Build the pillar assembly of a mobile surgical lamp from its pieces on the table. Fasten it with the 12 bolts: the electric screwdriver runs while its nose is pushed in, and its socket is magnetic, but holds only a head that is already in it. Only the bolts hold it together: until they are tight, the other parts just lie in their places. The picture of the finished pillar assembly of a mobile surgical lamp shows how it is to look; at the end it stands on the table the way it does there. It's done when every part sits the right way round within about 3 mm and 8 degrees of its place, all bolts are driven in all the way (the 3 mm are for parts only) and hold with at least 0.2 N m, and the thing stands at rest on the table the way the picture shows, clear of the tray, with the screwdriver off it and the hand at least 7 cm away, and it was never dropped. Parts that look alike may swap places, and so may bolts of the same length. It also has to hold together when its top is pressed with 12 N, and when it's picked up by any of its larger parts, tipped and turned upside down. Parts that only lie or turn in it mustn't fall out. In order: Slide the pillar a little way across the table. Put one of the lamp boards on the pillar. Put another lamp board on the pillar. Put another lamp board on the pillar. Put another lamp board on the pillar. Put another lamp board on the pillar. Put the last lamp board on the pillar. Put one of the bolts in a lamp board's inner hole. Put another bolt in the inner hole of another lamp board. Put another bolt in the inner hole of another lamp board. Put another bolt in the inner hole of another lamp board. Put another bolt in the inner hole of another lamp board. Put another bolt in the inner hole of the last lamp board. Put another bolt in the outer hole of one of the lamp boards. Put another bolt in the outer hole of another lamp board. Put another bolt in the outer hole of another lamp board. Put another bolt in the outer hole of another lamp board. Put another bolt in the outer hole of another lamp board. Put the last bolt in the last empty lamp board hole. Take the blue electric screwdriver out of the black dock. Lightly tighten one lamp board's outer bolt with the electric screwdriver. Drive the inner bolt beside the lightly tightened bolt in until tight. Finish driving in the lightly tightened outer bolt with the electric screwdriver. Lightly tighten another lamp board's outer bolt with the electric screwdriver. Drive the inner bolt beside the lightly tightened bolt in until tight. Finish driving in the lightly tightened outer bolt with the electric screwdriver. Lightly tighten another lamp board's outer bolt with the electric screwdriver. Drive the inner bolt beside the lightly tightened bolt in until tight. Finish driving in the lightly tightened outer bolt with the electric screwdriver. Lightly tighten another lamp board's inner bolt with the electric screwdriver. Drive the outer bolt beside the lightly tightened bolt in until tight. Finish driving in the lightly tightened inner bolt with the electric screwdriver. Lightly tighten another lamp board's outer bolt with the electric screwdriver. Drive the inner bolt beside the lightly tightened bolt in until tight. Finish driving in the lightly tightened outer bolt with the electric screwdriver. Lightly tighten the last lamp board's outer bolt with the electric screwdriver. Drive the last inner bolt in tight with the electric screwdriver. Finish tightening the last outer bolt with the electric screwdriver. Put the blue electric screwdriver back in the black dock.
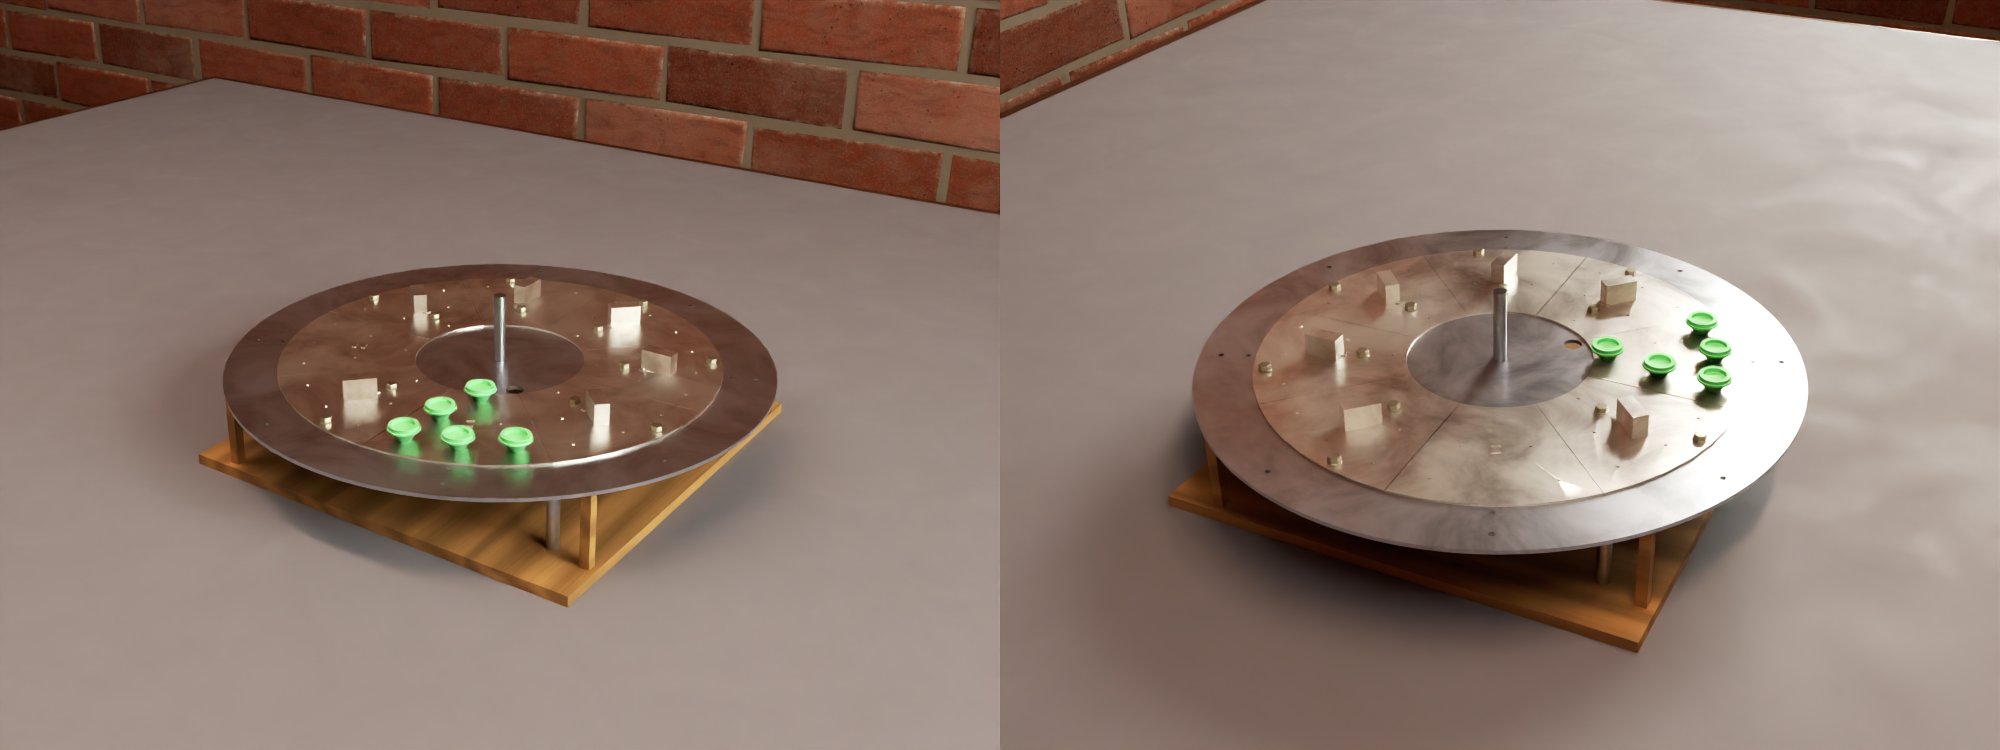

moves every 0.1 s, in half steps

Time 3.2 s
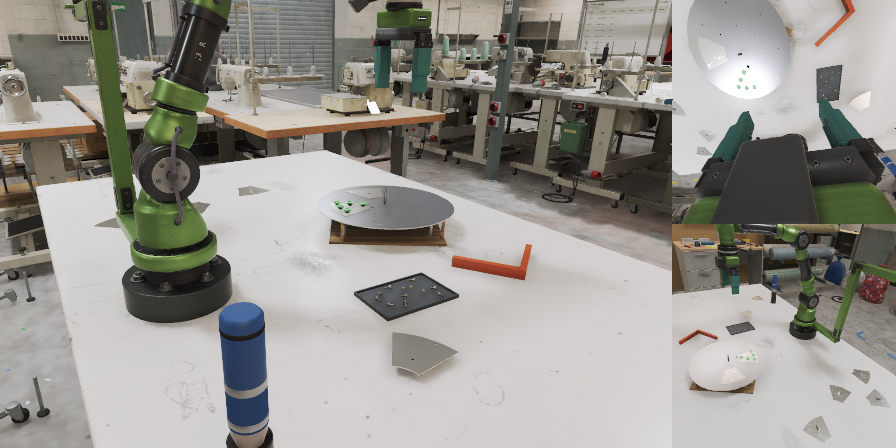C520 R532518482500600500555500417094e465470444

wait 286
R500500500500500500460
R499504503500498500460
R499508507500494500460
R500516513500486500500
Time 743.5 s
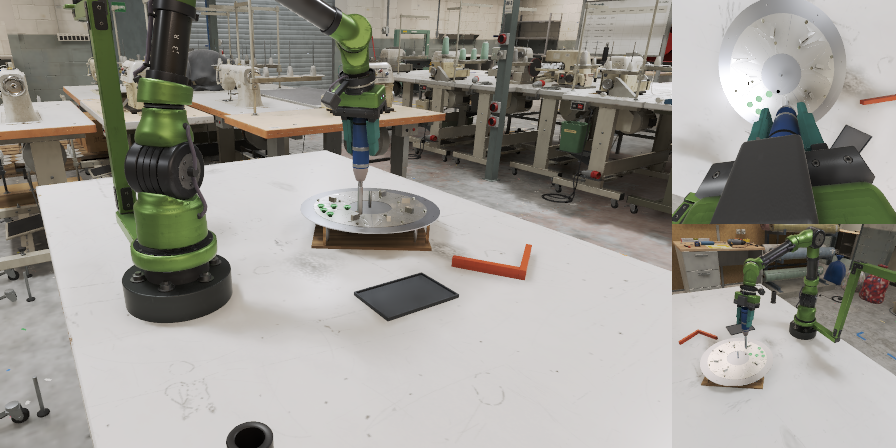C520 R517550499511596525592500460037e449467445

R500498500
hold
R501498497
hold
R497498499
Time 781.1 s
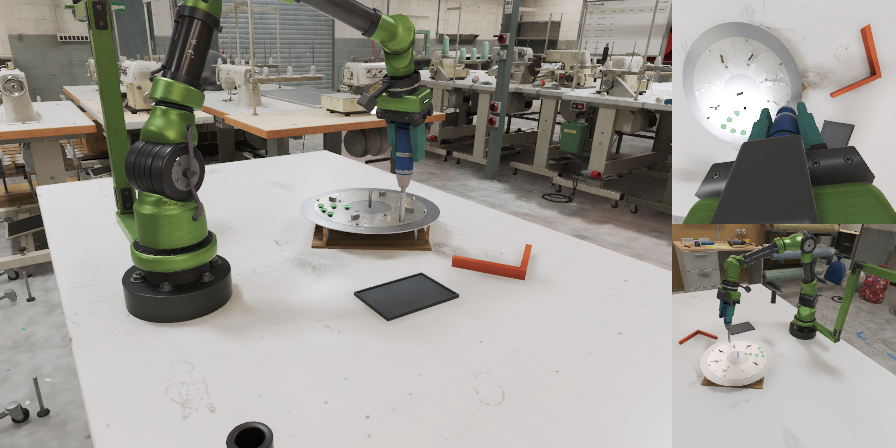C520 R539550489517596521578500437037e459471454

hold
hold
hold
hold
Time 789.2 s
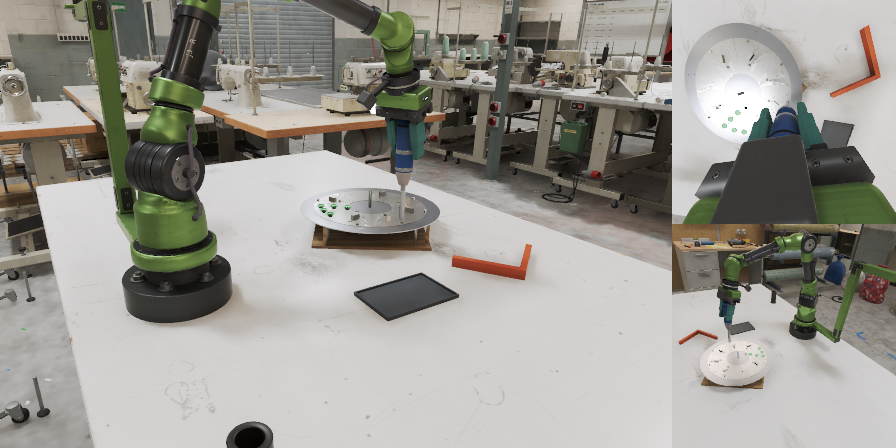C520 R539549489517596522578500438037e458471453

R497488504
R489486510
R480486519
R469492528
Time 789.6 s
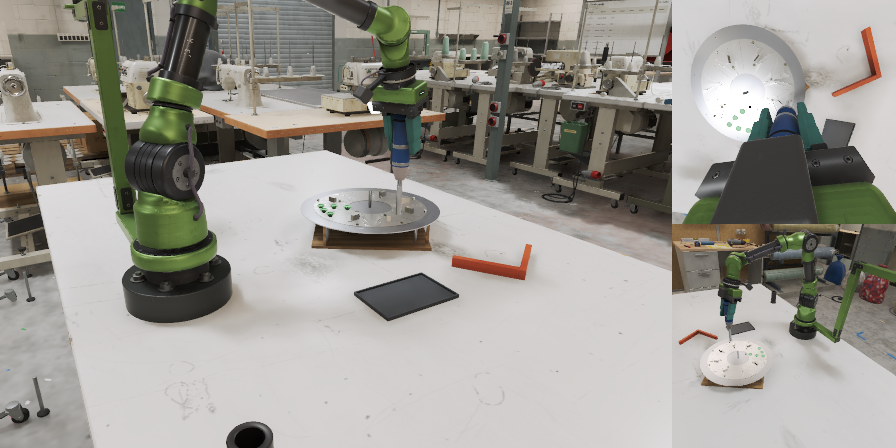C520 R536547491517596521578500438037e456470452

R462496536
R460498537
R466500530
R478502520
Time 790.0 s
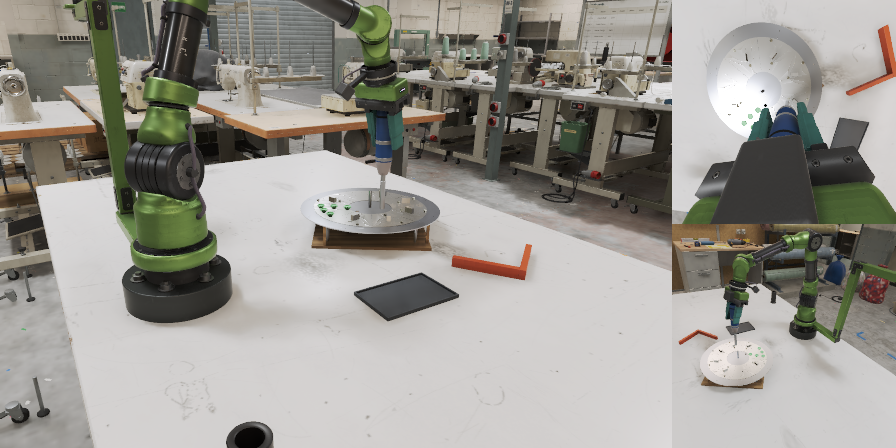C520 R529546498517596521578500438037e453469451

R489502510
R495500504
R498500501
hold
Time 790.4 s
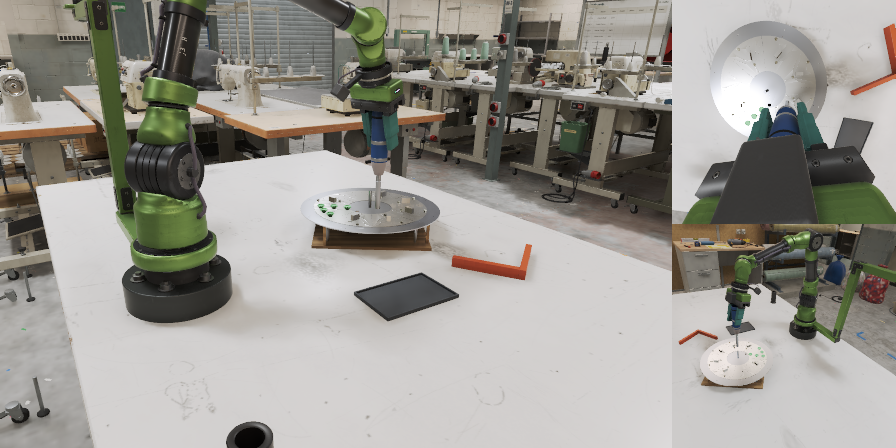C520 R527547500517596522578500438037e452469451

hold
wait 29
R503498501499500503500
R512498501497500508500
R523500502495500513500e526518543
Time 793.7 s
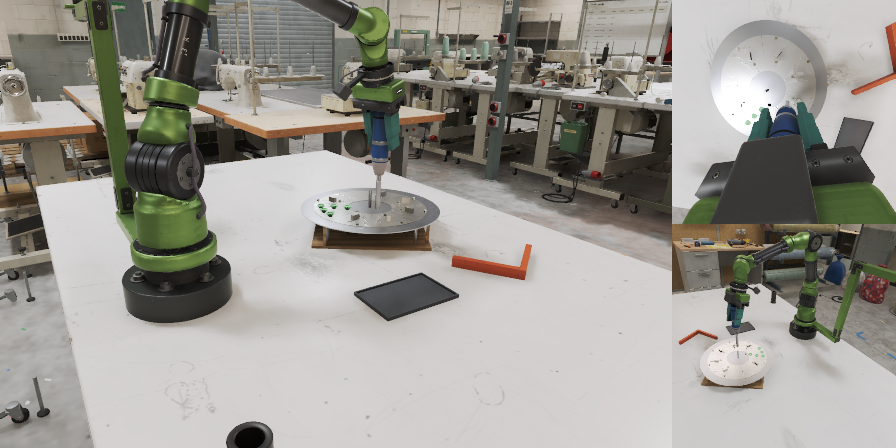C520 R528547500514597521578502438037e454470453

R535504503494500521500
R543506506493500526500
R547510506492500529500
R542514504493500526500
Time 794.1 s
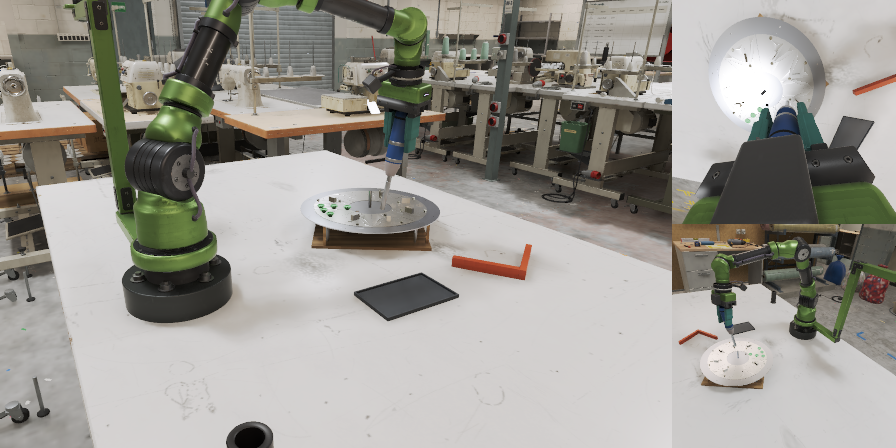C520 R537549501496599515577513437037e467479465

R530514503496500520500
R519510502499500512500
R509506500
hold
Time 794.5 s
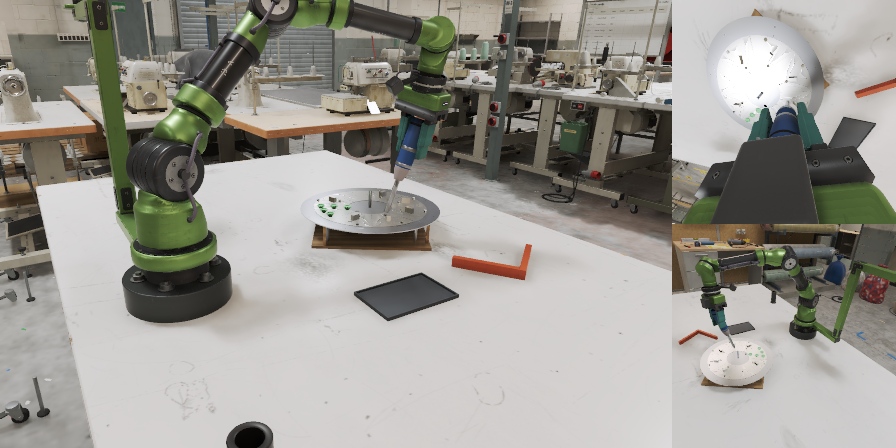C520 R542552501486598513575519437037e476486469

R500500500
hold
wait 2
R500498500498500501500
hold
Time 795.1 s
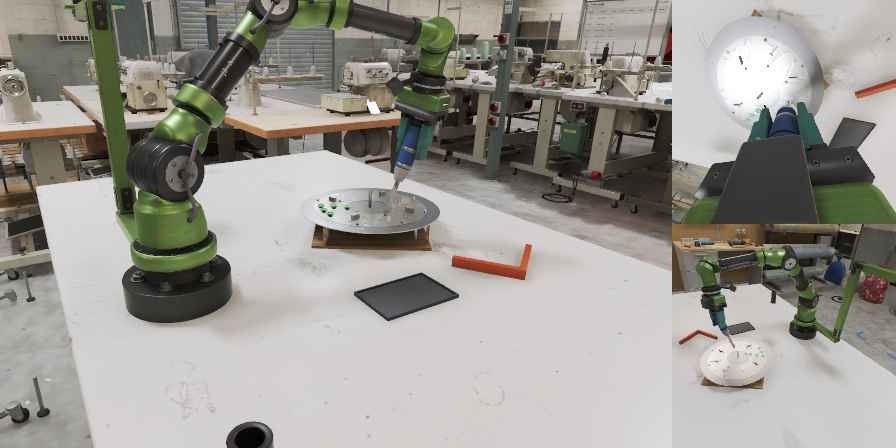C520 R542552501486598513575519437037e476486469

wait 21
R497498499
hold
hold
hold
hold
hold
hold
hold
hold
hold
hold
hold
hold
hold
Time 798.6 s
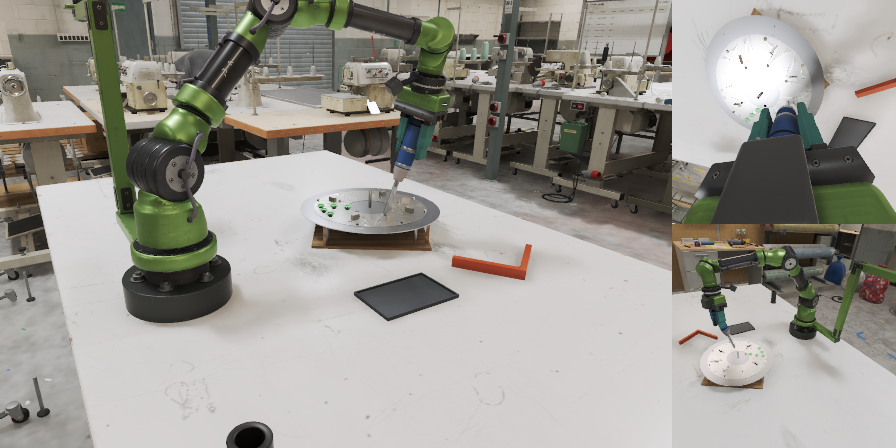C520 R541552501486598513575519437037e476486469

R500502500
R500506500
hold
hold
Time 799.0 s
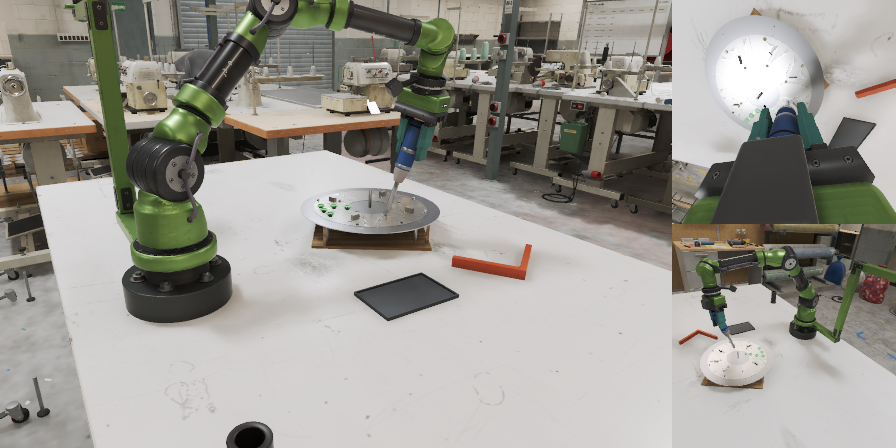C520 R541552501486598513575519437037e476486469

hold
hold
hold
hold
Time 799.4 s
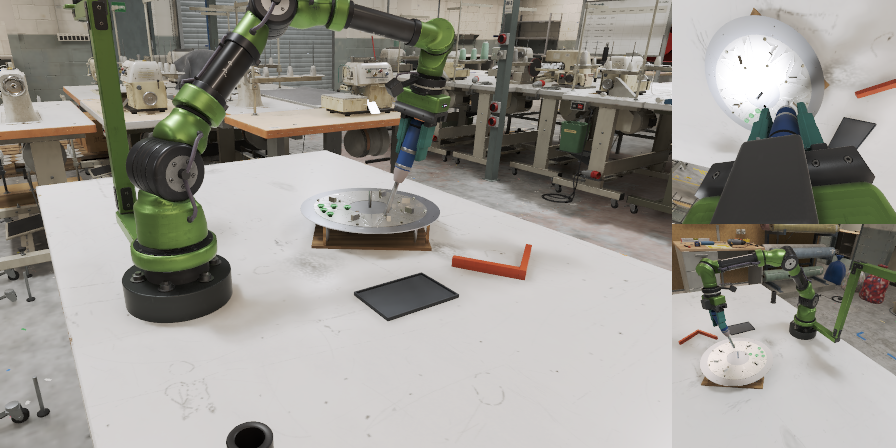C520 R541552501486598513575519437037e476486469

hold
hold
hold
hold
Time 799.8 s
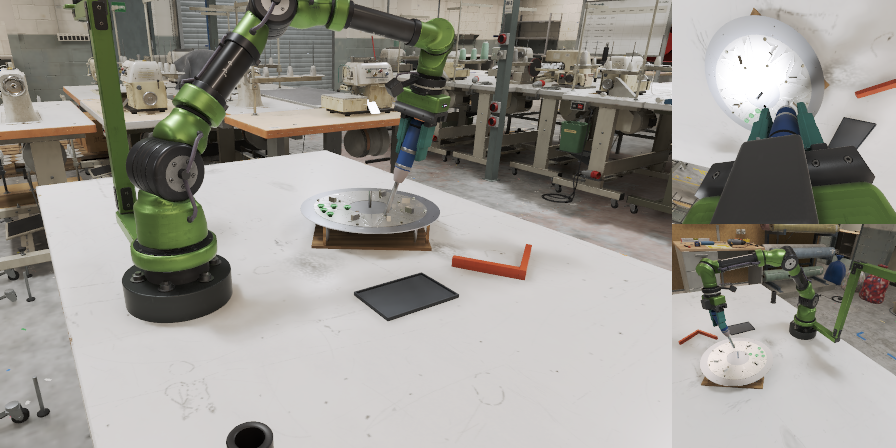C520 R541552501486598513575519437037e476486469

hold
hold
hold
hold
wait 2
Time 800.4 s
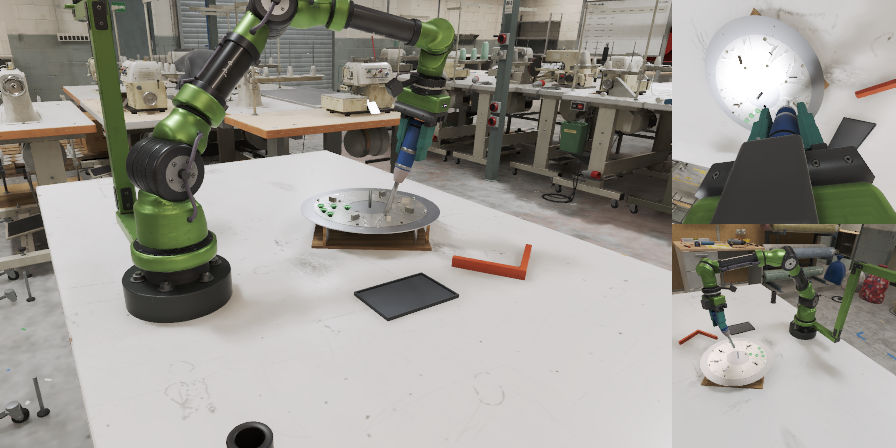C520 R541552501486598513575519437037e476486469

R500500500
R497500499
hold
R497500499
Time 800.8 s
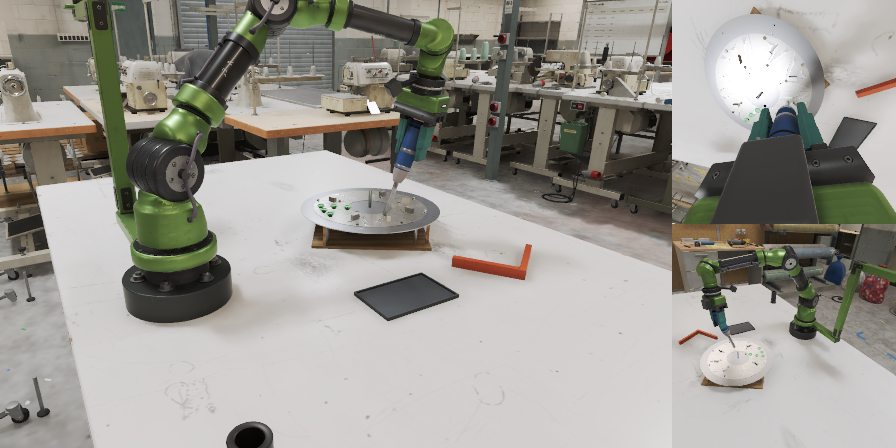C520 R541553501486598513575519437037e476485469

R495498498502500499500
R487492495505500491500
R479490494505500484500
R475490494504500480500
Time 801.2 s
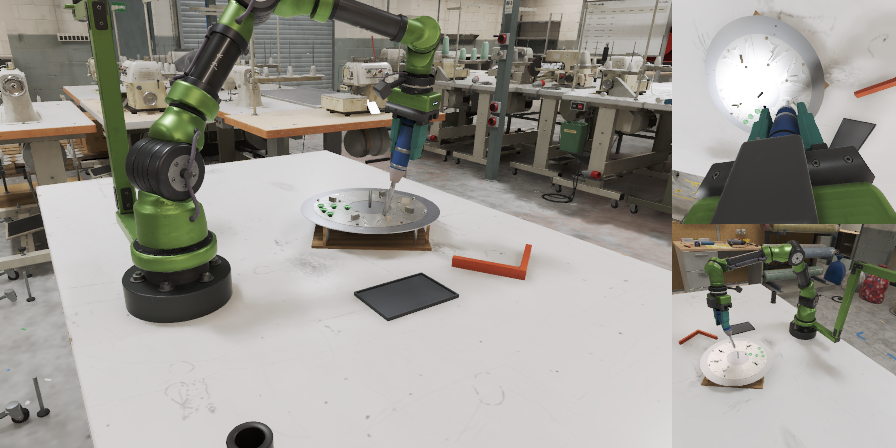C520 R538552500495599516577514437037e470481466

R474490493504500480500
R474490493506500481500
R476490492506500481500
R474492493505500482500
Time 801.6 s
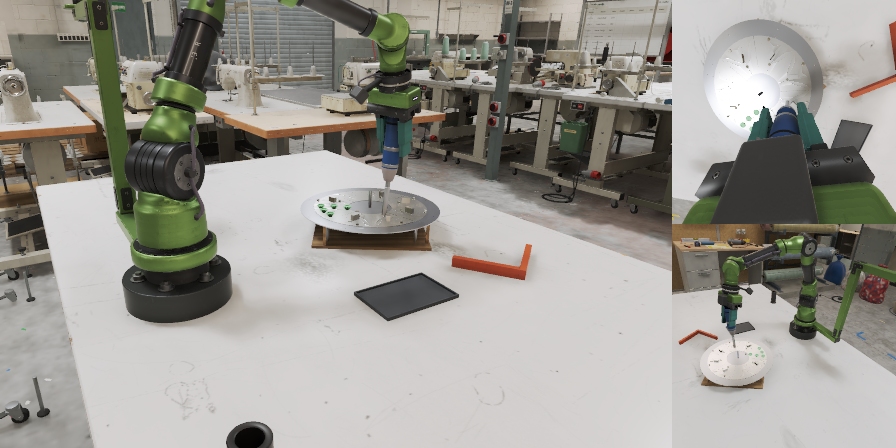C520 R533550499511597520578504438037e459473459

R477494494505500484500
R485496496503500492500
hold
R500498500
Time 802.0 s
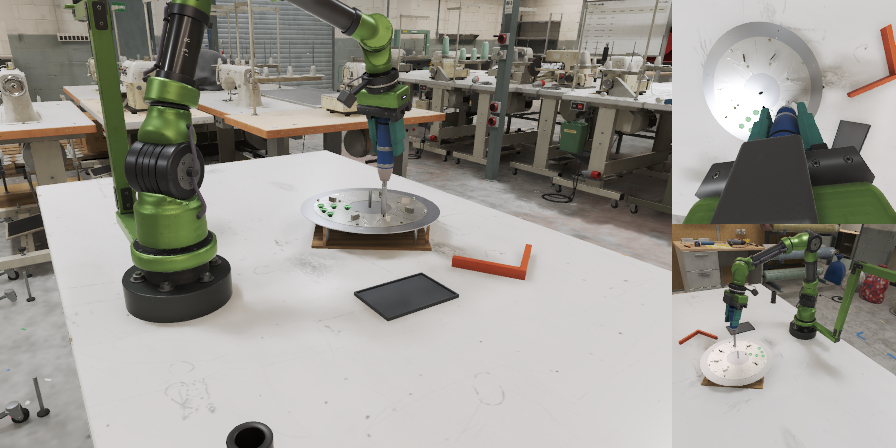C520 R530550498517596522578500438037e454470453

R503500501
hold
R501500502500500500500
hold
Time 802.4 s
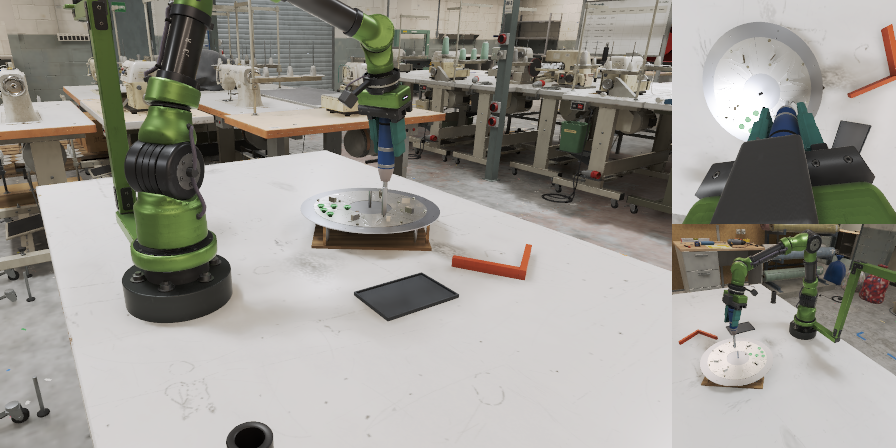C520 R531550498517596522578500438037e454470454

R498500501
hold
hold
hold
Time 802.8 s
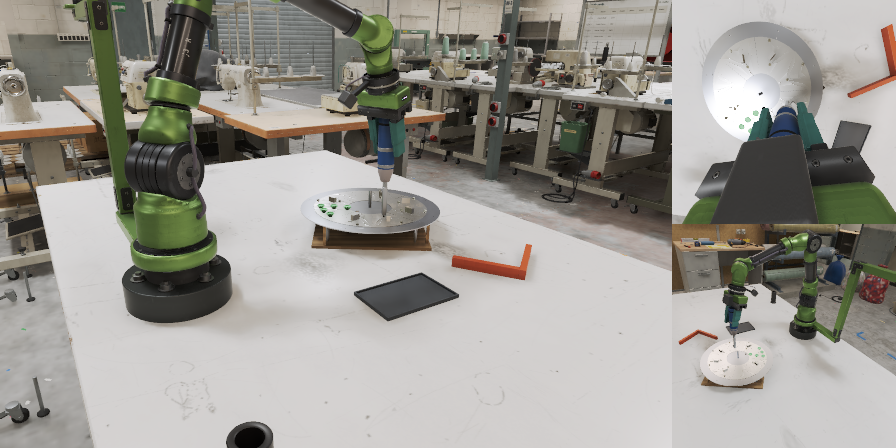C520 R531550498517596521578500438037e454470454

hold
hold
hold
hold
hold
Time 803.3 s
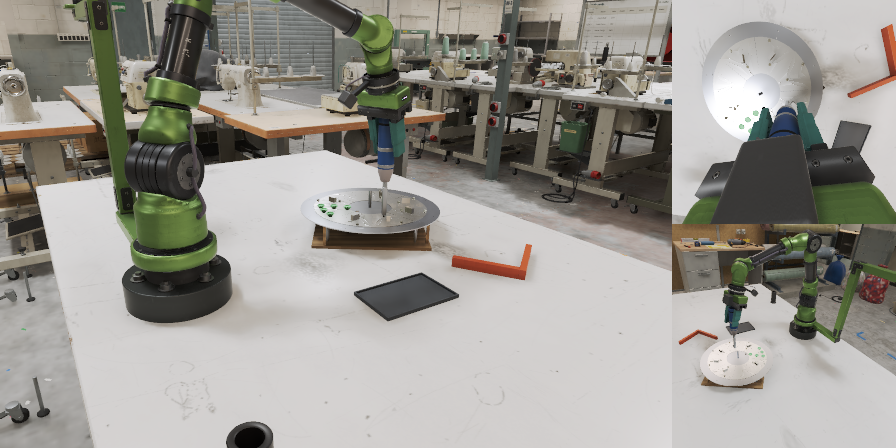C520 R531550498517596521578500438037e454470454

hold
hold
hold
hold
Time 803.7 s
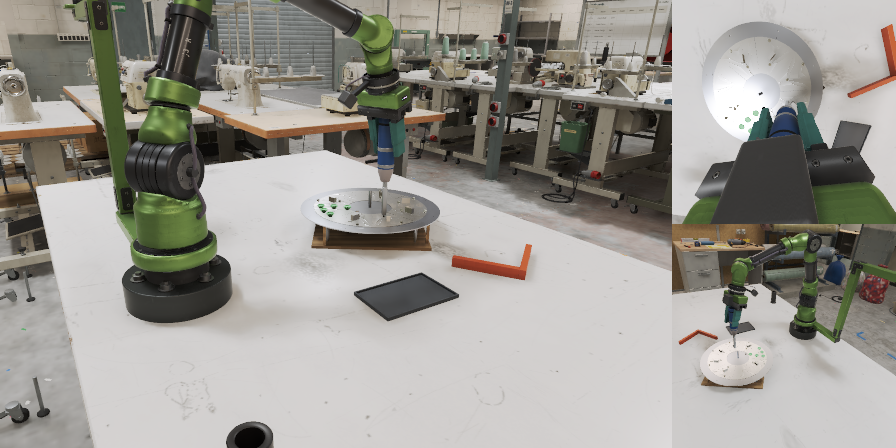C520 R531550498517596521578500438037e454470454

hold
R500498500
hold
hold
